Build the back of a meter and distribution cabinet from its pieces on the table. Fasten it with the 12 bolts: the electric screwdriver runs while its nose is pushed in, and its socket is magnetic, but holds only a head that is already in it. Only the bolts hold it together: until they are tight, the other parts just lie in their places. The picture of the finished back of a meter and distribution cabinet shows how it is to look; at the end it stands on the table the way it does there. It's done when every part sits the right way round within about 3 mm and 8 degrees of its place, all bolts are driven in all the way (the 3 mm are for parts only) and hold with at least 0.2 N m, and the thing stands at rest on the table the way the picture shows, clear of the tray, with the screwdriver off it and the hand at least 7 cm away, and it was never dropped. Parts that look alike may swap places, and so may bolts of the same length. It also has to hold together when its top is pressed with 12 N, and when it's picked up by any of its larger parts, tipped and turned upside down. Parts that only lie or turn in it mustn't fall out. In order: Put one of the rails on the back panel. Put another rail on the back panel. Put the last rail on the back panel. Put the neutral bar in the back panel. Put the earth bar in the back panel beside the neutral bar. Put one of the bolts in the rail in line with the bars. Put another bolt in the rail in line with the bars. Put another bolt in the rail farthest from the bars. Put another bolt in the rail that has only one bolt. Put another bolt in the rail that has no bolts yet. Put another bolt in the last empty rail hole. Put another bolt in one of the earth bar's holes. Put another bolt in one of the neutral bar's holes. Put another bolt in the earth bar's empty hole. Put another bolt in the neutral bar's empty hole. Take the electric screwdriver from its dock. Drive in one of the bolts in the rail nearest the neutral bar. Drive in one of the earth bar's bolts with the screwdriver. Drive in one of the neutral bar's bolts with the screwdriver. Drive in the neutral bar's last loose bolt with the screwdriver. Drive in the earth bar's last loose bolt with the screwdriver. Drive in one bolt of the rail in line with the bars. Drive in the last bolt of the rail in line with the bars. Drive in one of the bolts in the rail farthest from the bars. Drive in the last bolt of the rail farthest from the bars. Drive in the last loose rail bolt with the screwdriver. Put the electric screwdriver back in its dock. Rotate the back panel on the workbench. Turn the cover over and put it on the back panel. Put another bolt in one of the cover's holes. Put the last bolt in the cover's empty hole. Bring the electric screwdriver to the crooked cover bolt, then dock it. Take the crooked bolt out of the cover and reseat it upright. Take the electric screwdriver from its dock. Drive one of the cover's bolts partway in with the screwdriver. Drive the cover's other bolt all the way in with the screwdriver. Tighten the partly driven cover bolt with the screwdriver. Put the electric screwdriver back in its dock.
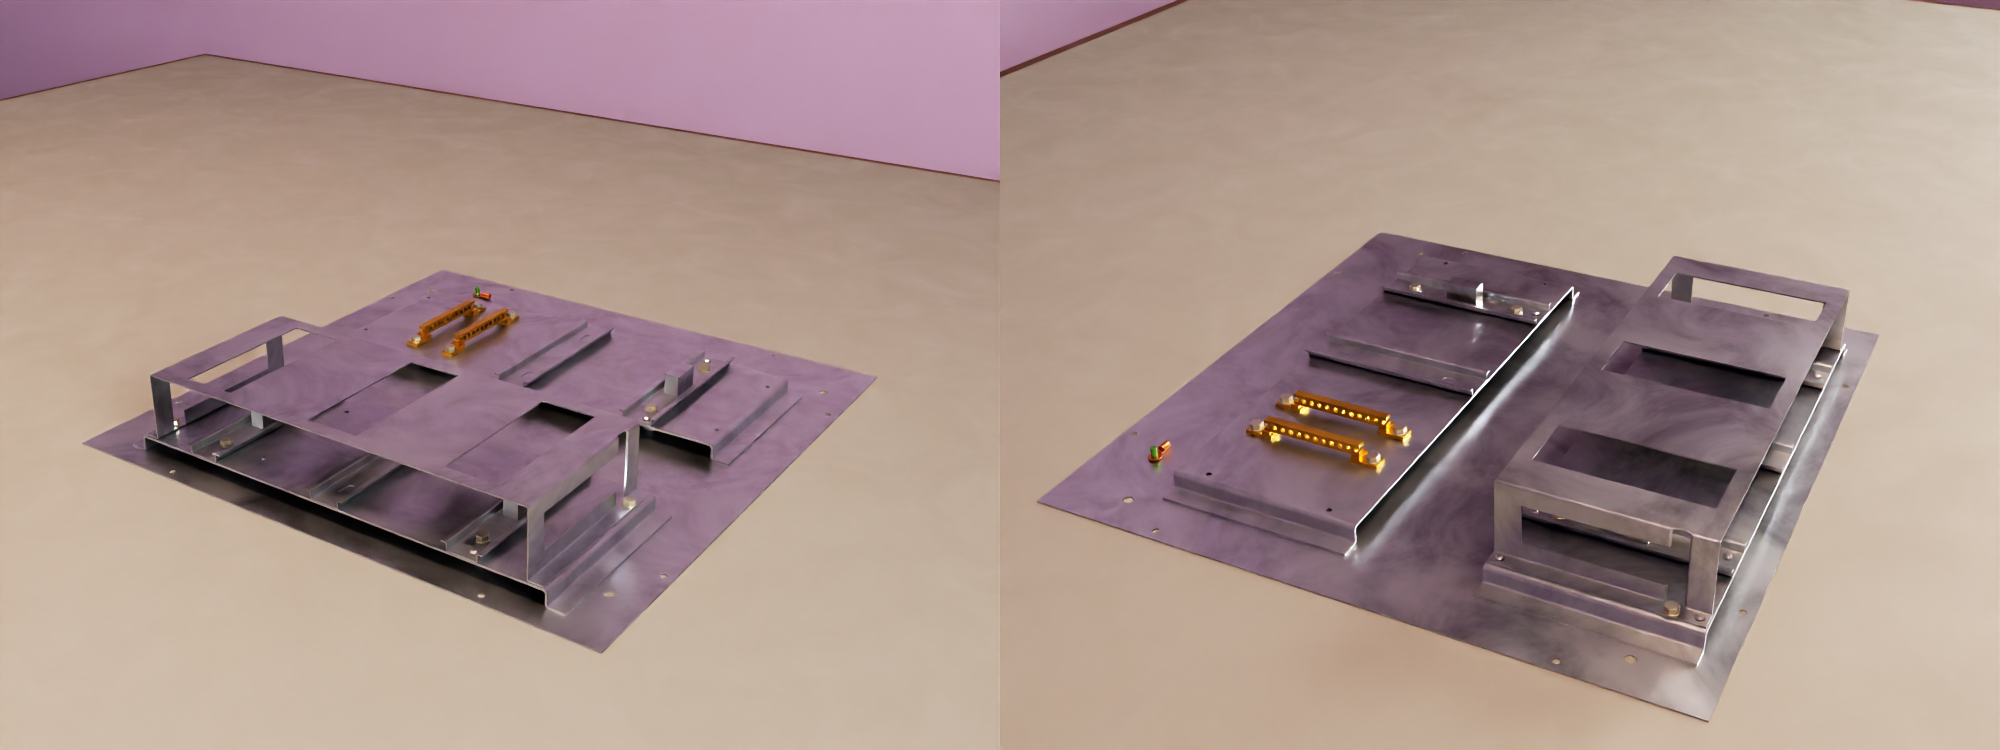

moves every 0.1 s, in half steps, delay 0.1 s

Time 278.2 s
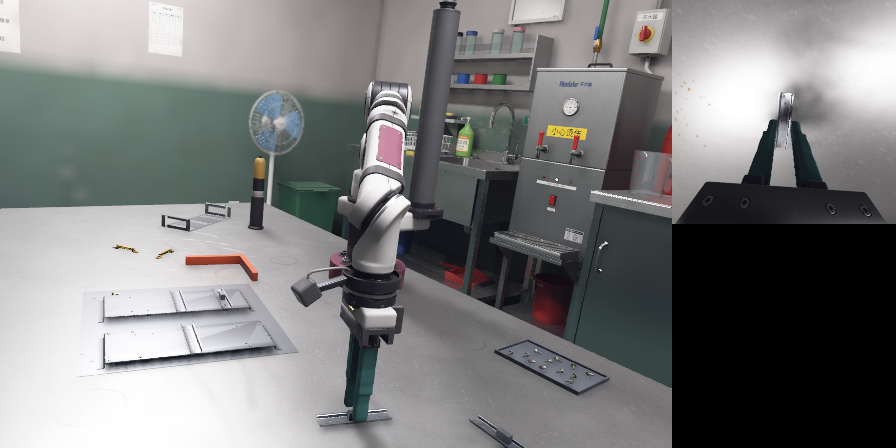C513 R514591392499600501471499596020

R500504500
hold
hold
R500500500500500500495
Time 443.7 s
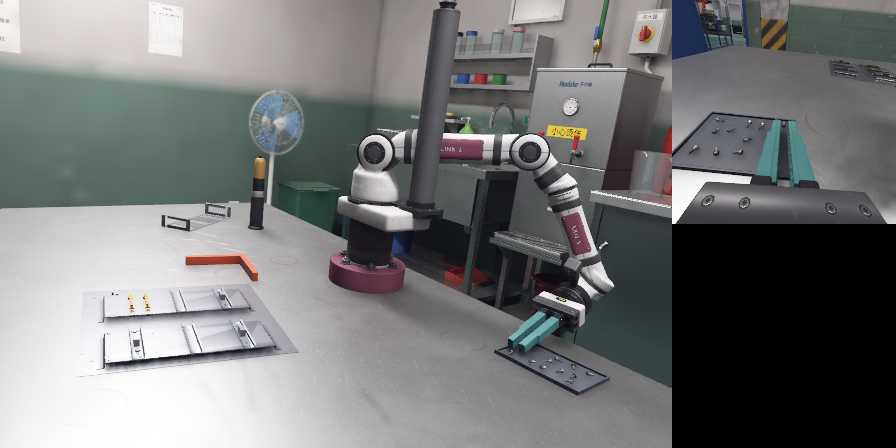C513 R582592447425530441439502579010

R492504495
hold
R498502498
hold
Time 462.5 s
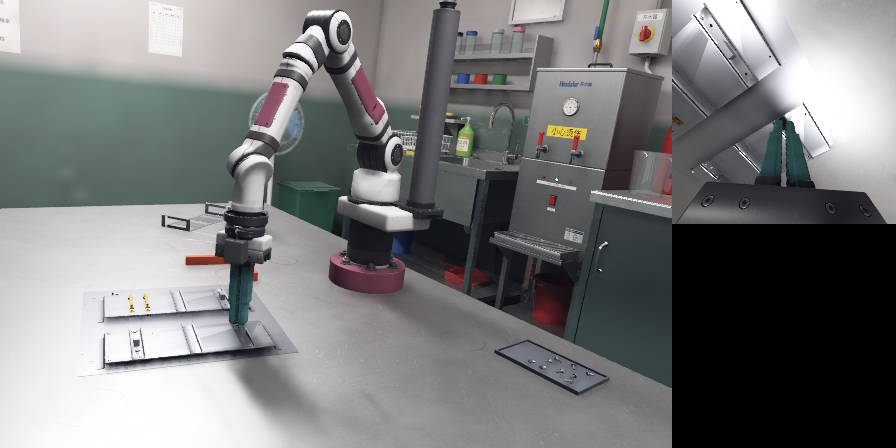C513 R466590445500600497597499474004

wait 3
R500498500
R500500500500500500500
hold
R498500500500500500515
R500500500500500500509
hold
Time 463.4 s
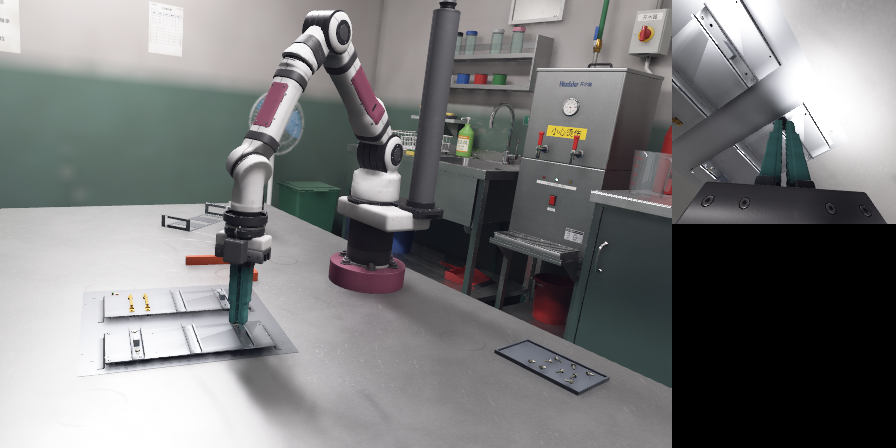C513 R466590445500600497597499474004

hold
hold
hold
hold
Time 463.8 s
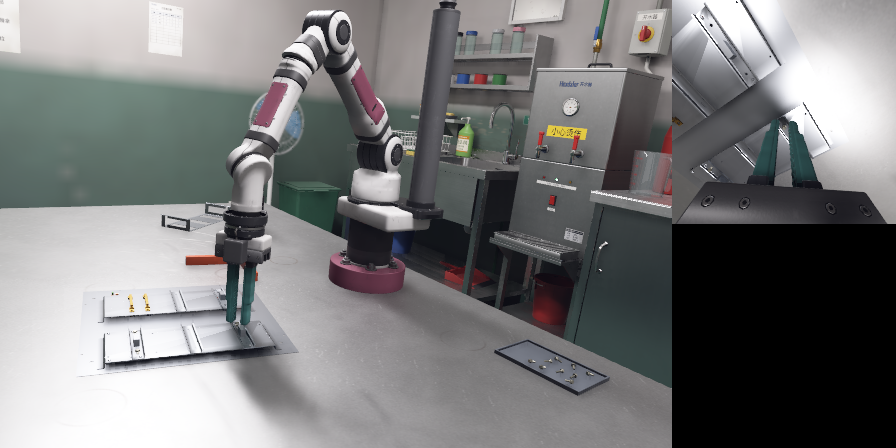C513 R466590445500600496597499474013

hold
hold
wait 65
R500496500
R500492502
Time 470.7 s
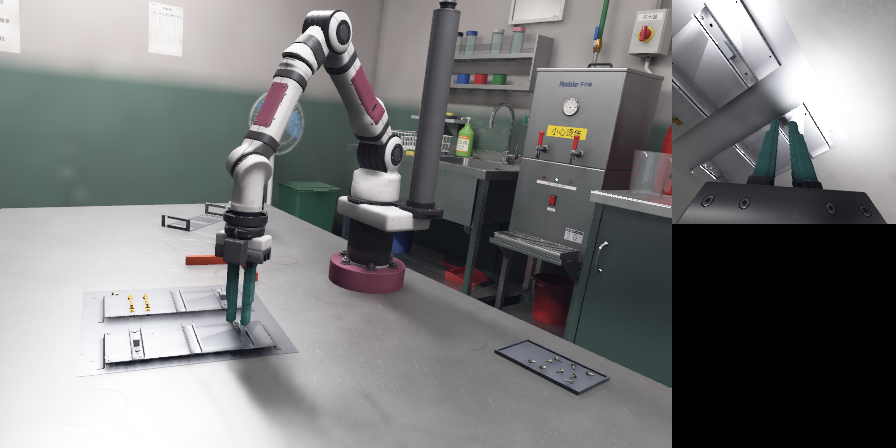C513 R466590445500600497597499474013

R500484502
R502474500
R510470497500494500500
R526472496500486500500
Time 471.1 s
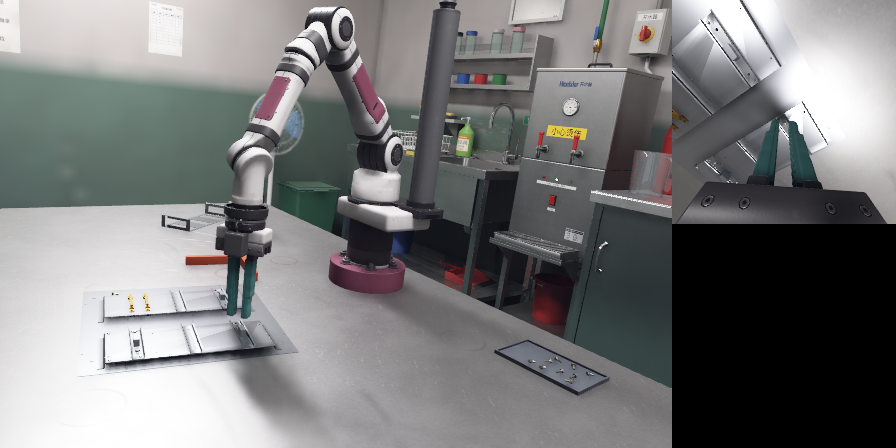C513 R466586445500600496597499474013

R549478494500476500500
R571484491502464500500
R589490491502456500500
R601494491500452500500
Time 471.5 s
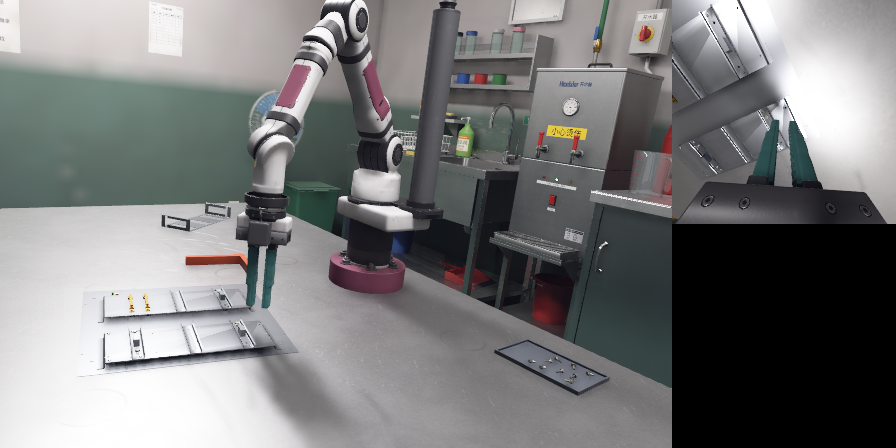C513 R476581443500600497600500492013

R605496490500450498503
R605498486502448498500
R605498486502448498500
R607502488500450498496
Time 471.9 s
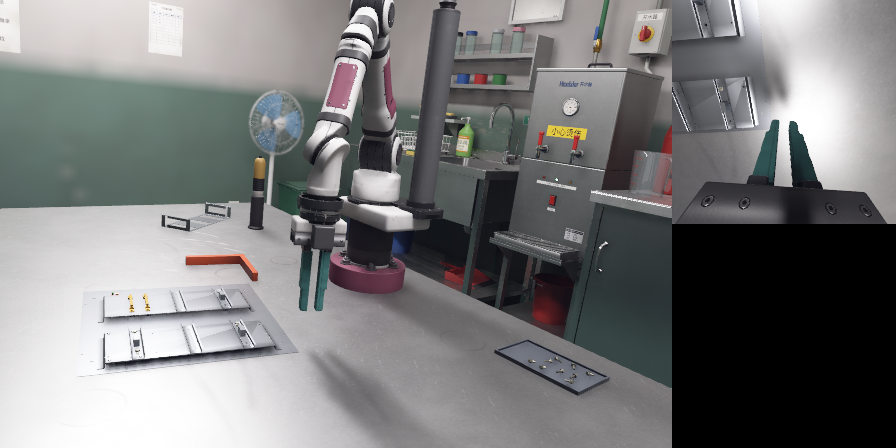C513 R499580441500600498596501528016

R607502490500450498495
R607498488500448498500
R607496486500448498500
R607500486500450498500
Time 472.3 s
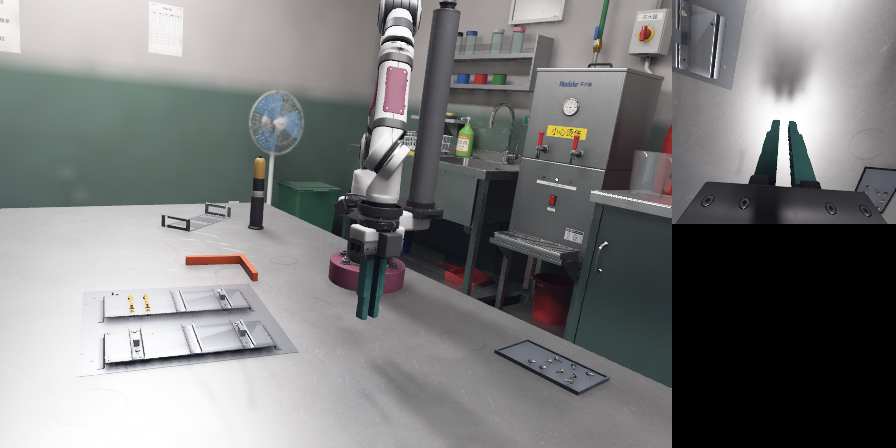C513 R519580439499600498581502558011

R605502484500450498500
R603502486502448498500
R603502488502448496503
R605502490500450496500
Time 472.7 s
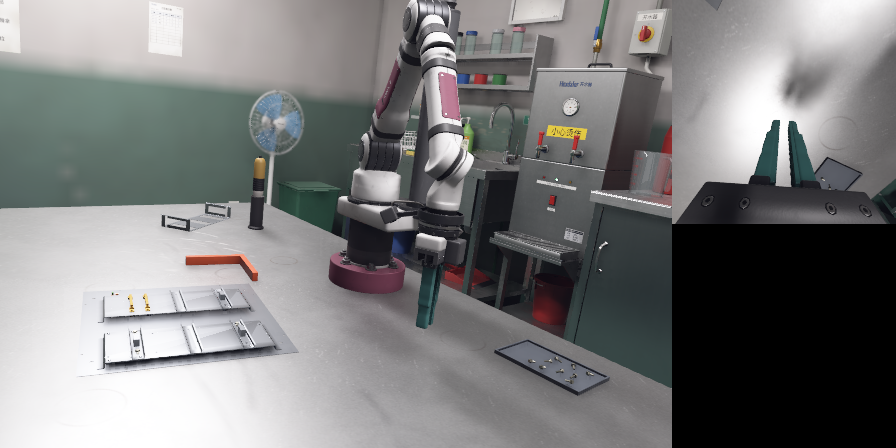C513 R545580436499600499549501587011

R607500490500450498500
R607498490500448498500
R605500488500448498496
R603504488500450498500
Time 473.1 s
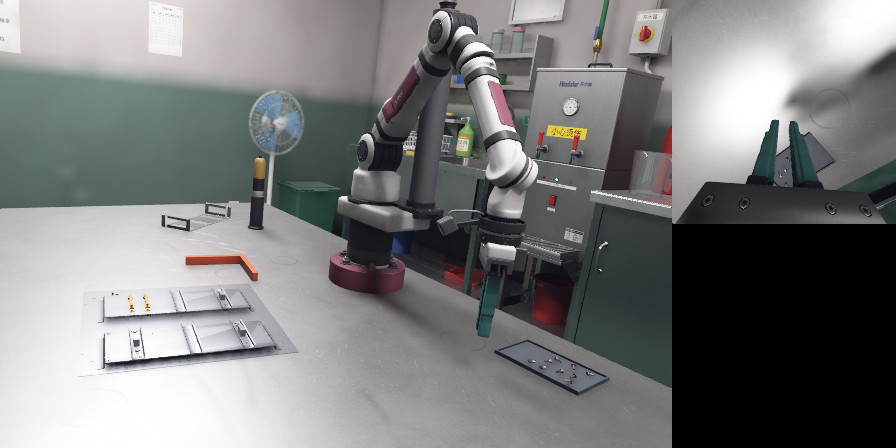C513 R568580435499600500513500599014

R603508488500450498500
R605512490500450498500
R597514493500454498500
R579514496500462498500
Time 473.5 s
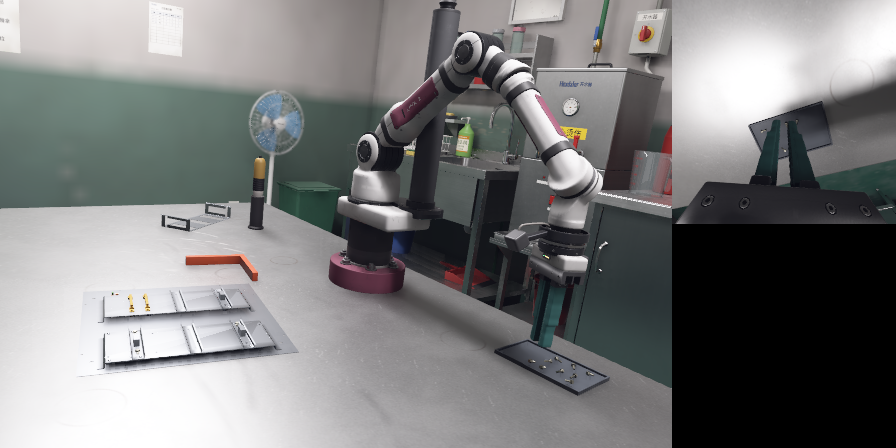C513 R590582433498600500476499597010

R554514496500472498500
R531514494500484496500
R514512495498492496500
R506508498
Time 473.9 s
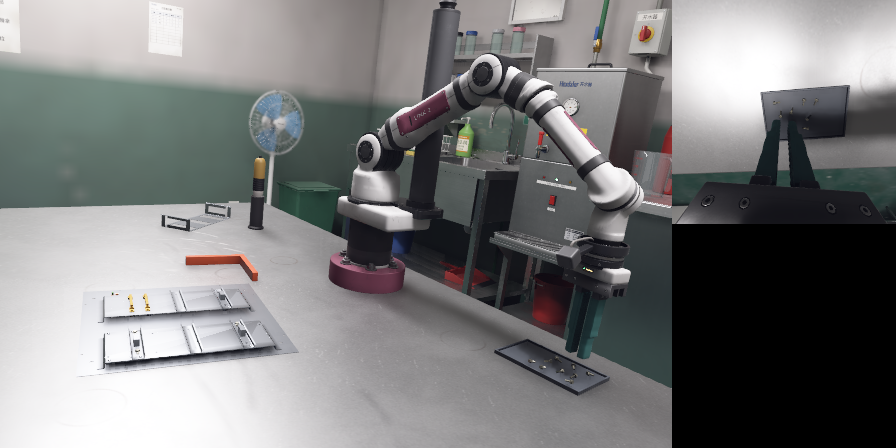C513 R602585433498600501455498590010

R502506500
R500502500500500500500
hold
R500500498
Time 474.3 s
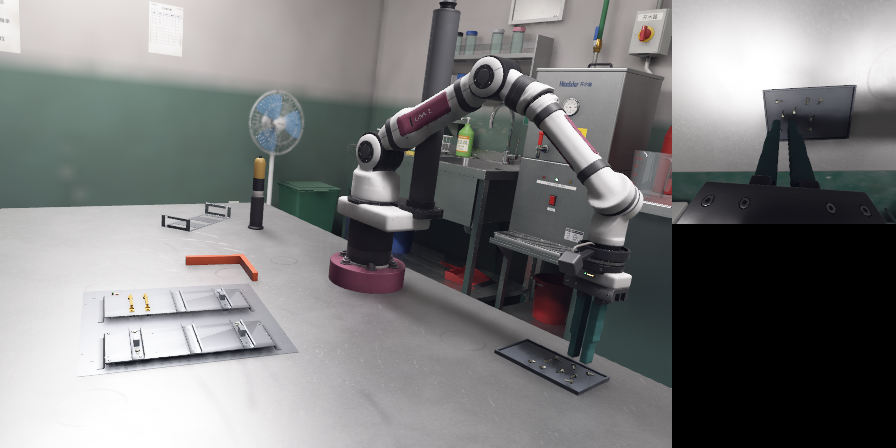C513 R603586433499600500454500589010

hold
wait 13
R500502500
R500506500
R500514500
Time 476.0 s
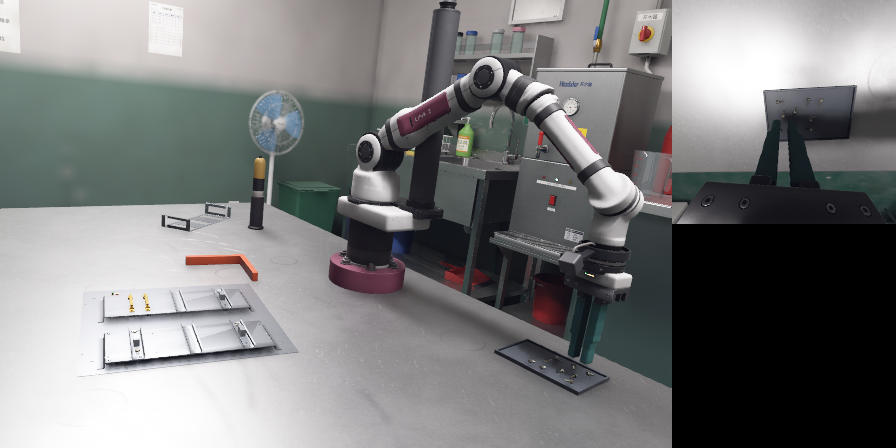C513 R603586433499600500454500589010

R500520500
R500524498
R502524498
R500520498
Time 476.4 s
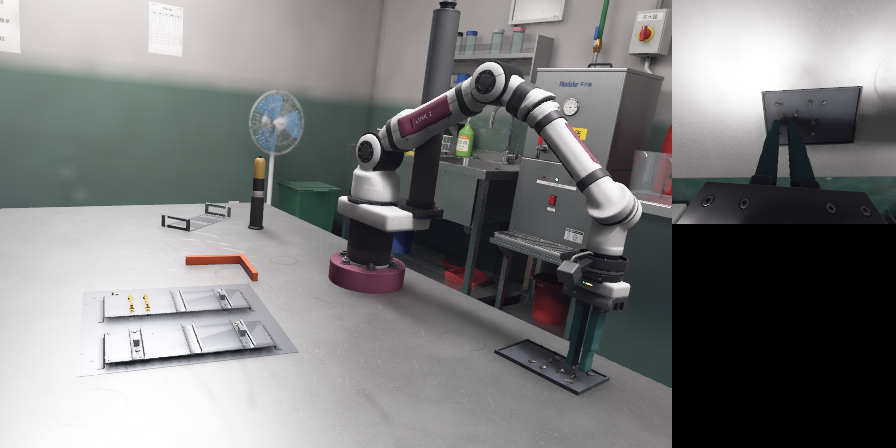C513 R603589432499600500454499589010

R500512500
R500508500
hold
R500502500
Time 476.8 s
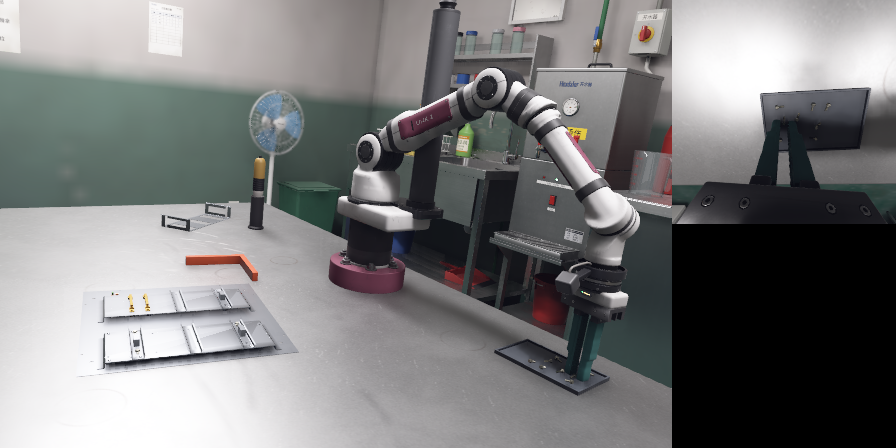C513 R603593432499600500454499589010

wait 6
R500502500500502500497
hold
R500502500500500500500
hold
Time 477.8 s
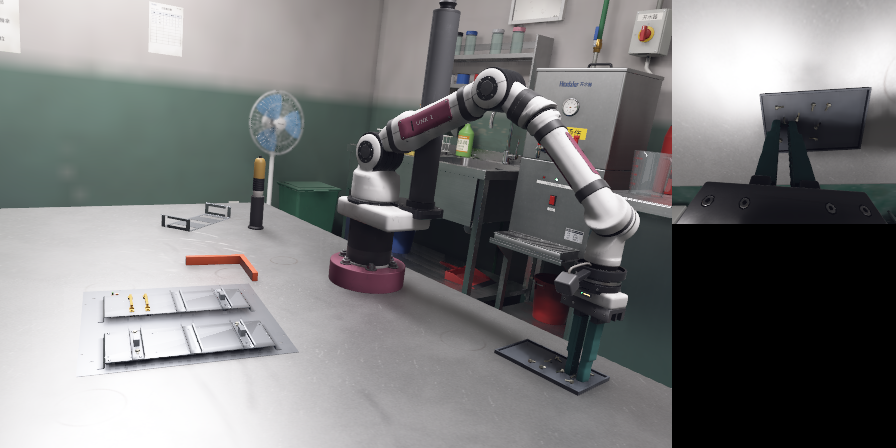C513 R603593432499600500455500589007

R500502500500500500497
hold
hold
hold
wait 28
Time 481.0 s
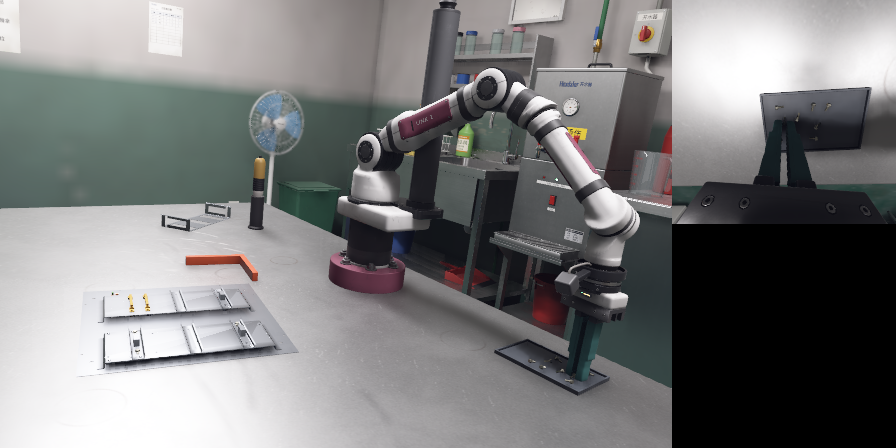C513 R603593432499600500455499589006

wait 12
R500500500
R500498500
R500492500
R498484500
R494478500
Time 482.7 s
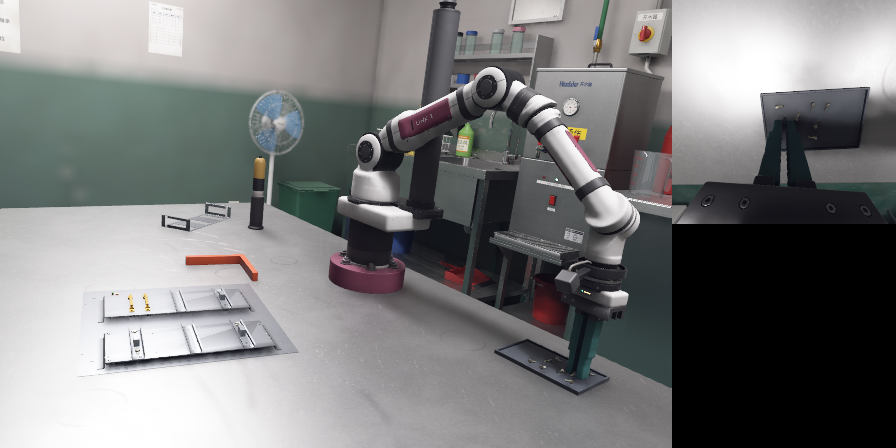C513 R603592432499600500455500589006

R484474499
R470472500500502500500
R448472498500504500500
R430476495502504500500
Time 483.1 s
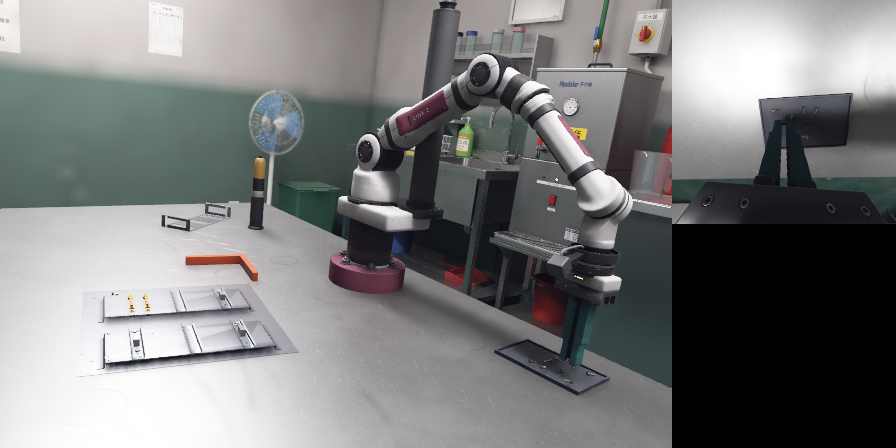C513 R598586432500600500456500590006

R418484494502506502500
R412492495500506502500
R410496495500506502500
R408500493500506502500
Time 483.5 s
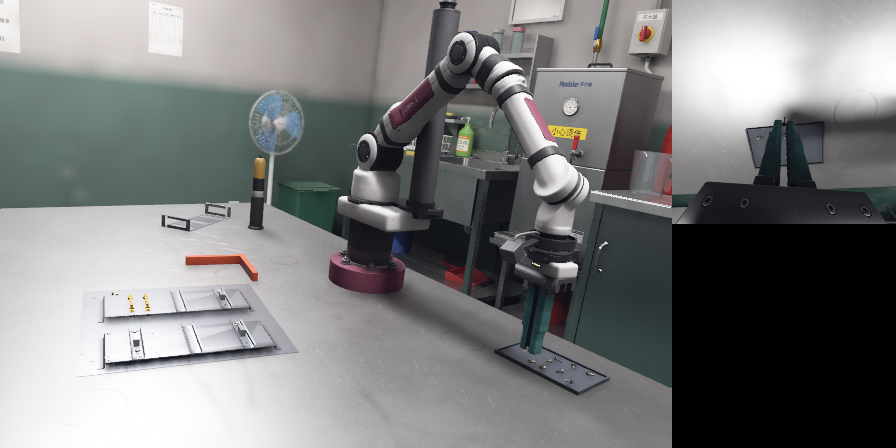C513 R580583431500600500459500591006

R408508493500506502500
R408514493502506502500
R408520493502506502500
R412524493500506502500
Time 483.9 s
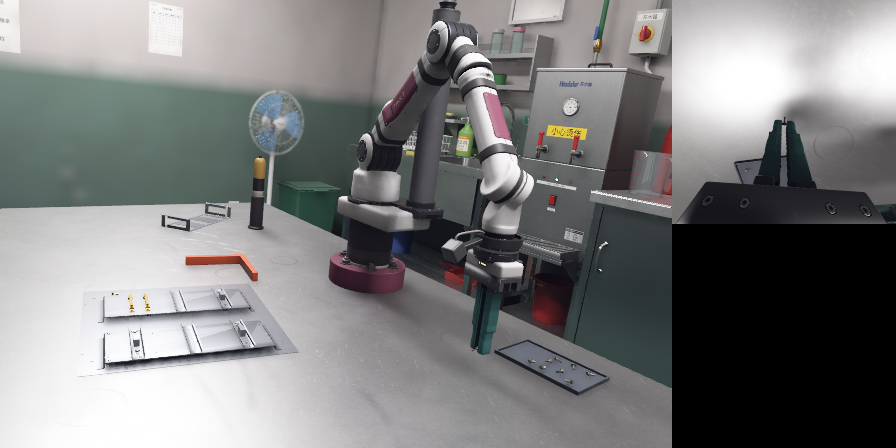C513 R560585429501600501464500593006

R426528495500506504500
R444530498500504504500
R462528497500502502500
R478522498
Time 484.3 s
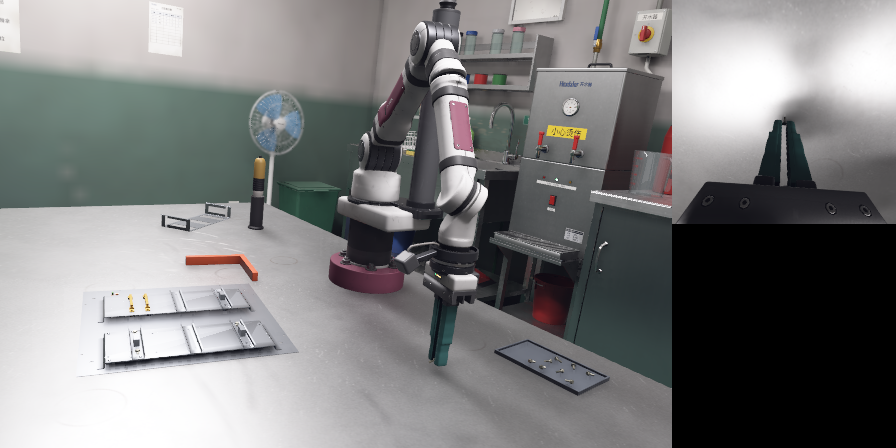C513 R546591429500600501467499594006

R492514499
R498508502
R500504500
R500502500
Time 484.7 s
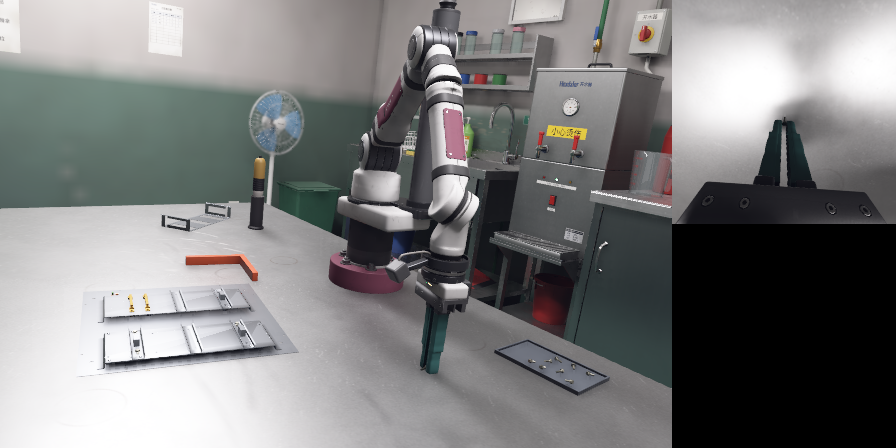C513 R544594429500600501467499594006

hold
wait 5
R500502500500500500506
hold
hold
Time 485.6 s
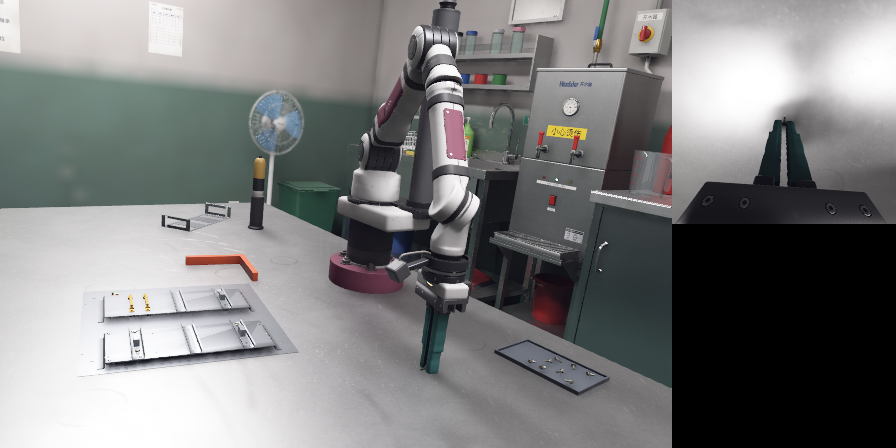C513 R544594429499600501467499594007

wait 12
R500498498
R500492498
R500488500
R502484502498502506500
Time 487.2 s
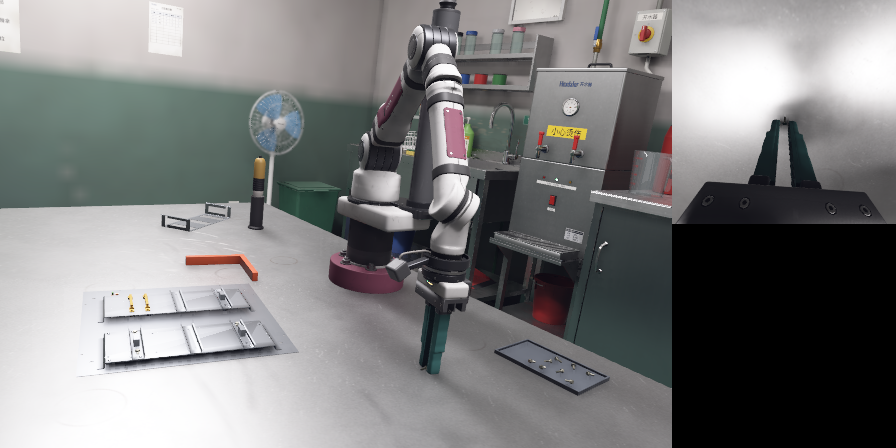C513 R544593428499600501467499594012

R502480500495502514500
R504478502492500525500
R506480504487500535500
R506484504485500545500
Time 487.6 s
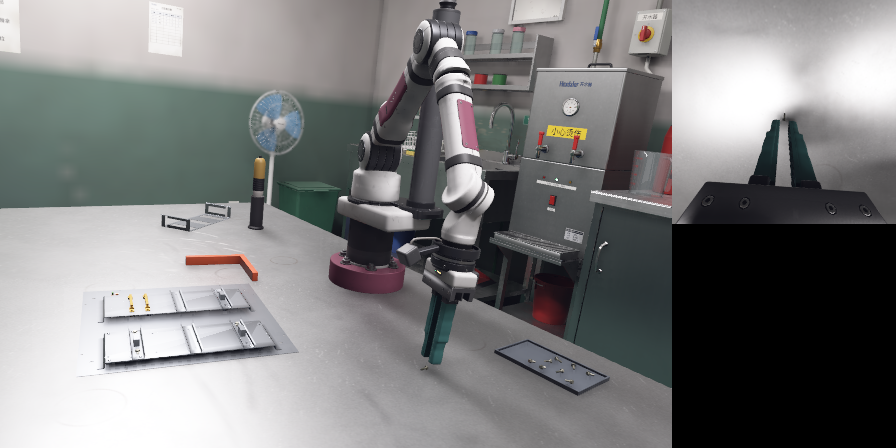C513 R544589429489599497468499595012

R506484502482500553503
R508486503477500560500
R510490503475500564495
R512498501475500566500
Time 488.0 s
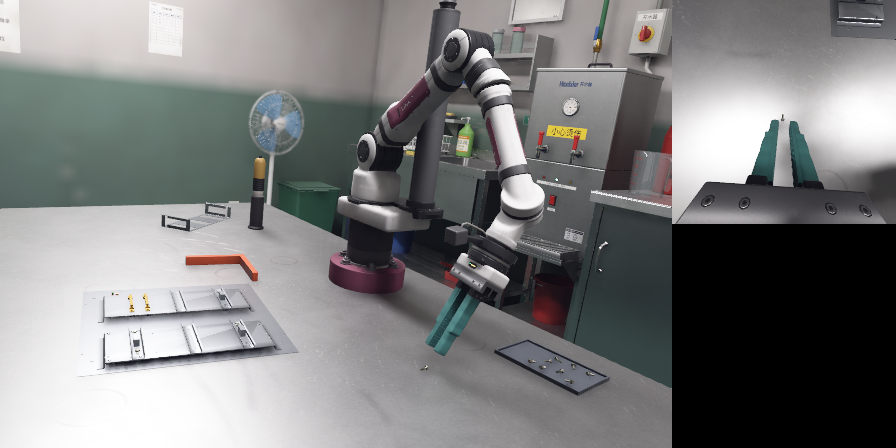C513 R545587430457589486468500595015

R512506501475500566500
R510514503477500560500
R506520502482500551500
R500520502487500539500
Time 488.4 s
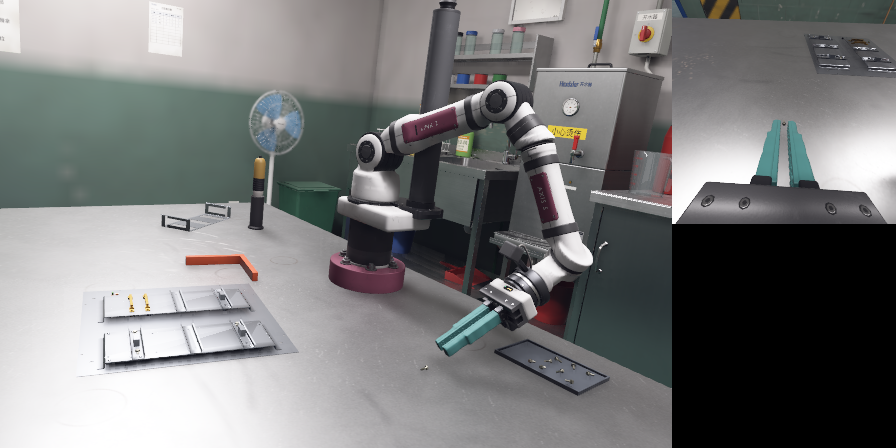C513 R547587429419550471467502595010

R494516502492500523500
R492510499495498512500
hold
R498502500
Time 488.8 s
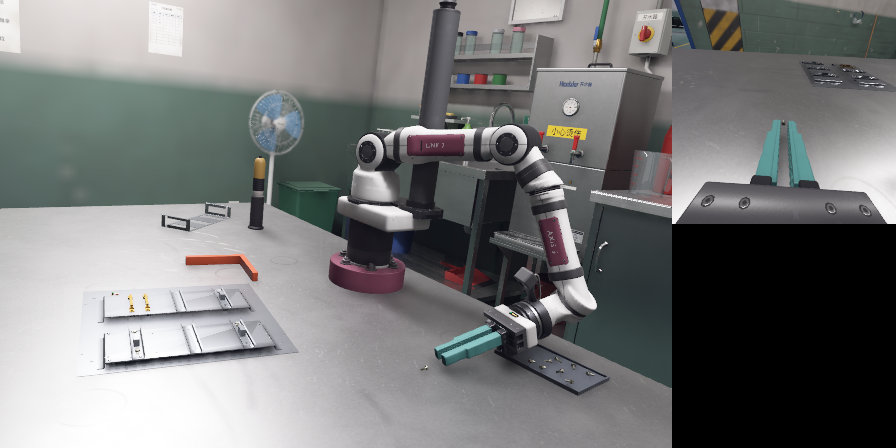C513 R546591429410531468467502594010

hold
hold
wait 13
R498502500
R496502498
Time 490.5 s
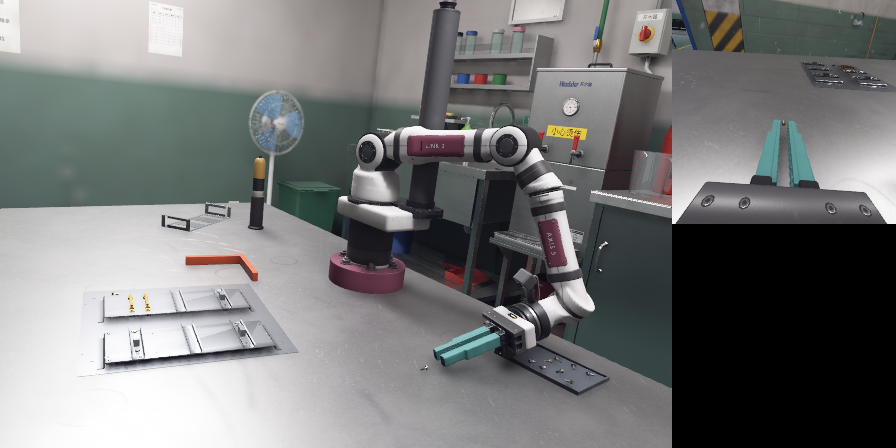C513 R546591429410530468466502594010

R492504497500498500500
R488508495
R484508495502498500500
R484508495502496500500
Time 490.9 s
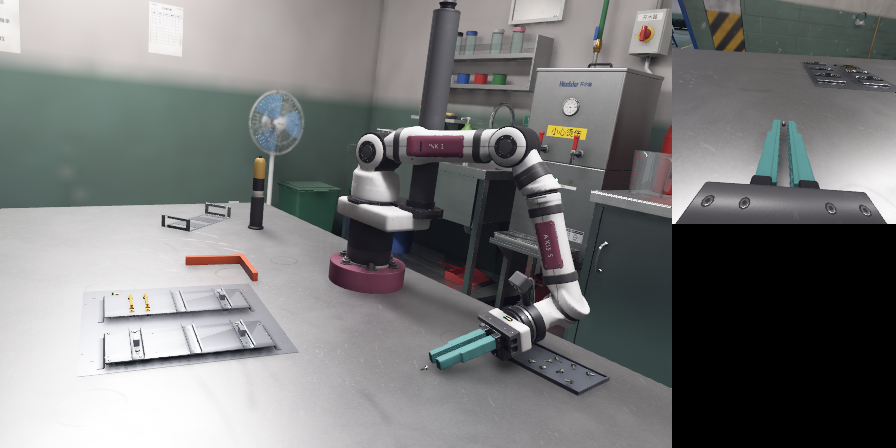C513 R544592429411530467466502594010

R488506495
R492504497
R494504498
hold
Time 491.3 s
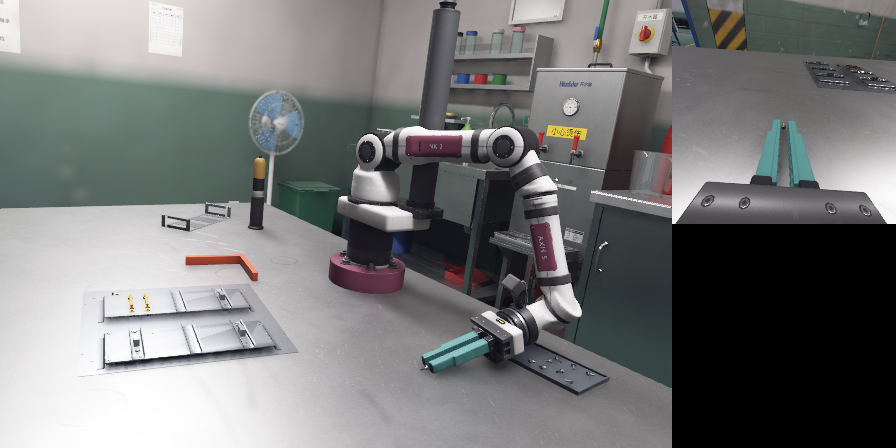C513 R542594428411531465464501593010

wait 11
R498500498
hold
hold
hold
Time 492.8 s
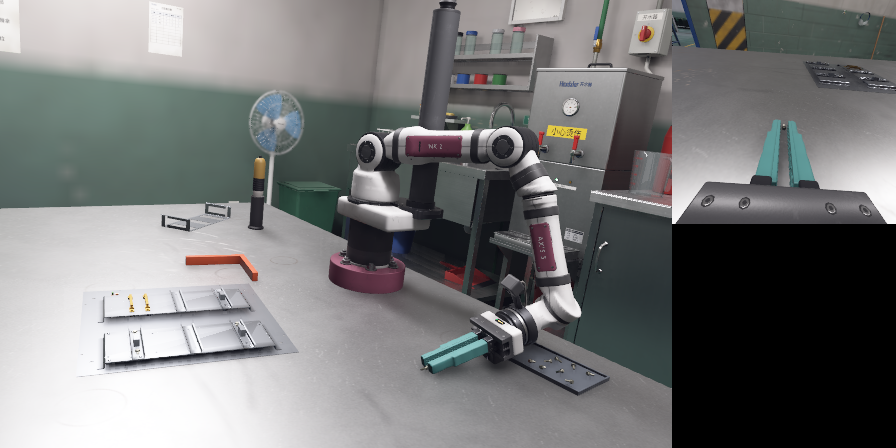C513 R541594428411531465464501593010

hold
hold
hold
hold
hold
hold
R500500500500502500490
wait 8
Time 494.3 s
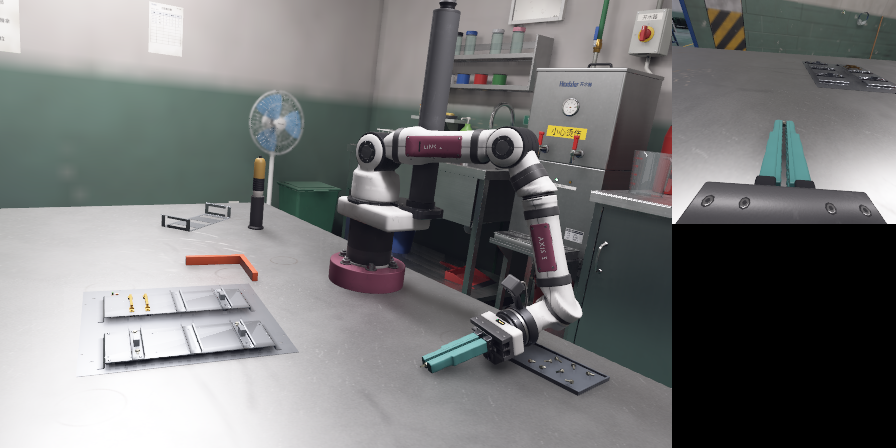C513 R541594428411531466465501594004

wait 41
R500496500
R502490502
R504482502
R502478502502502498500
R490476505510508497500
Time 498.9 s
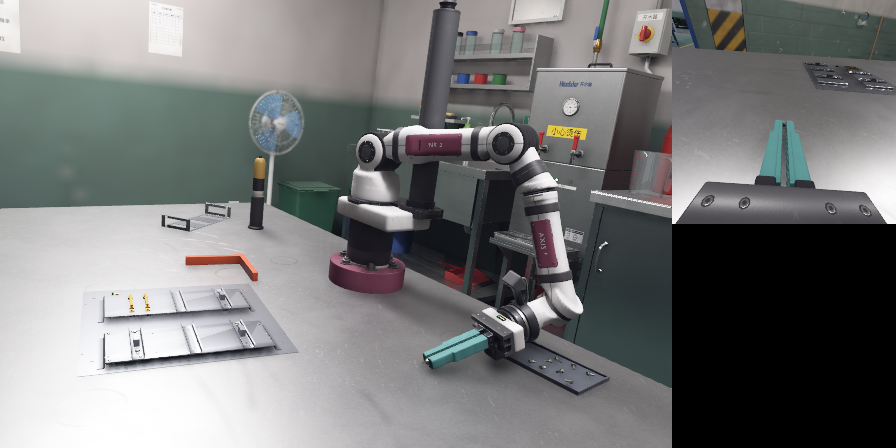C513 R542592428411531466465501594004

R473476508519514493500
R449478510529524484500
R429480511540532477500
R419486512545536467500
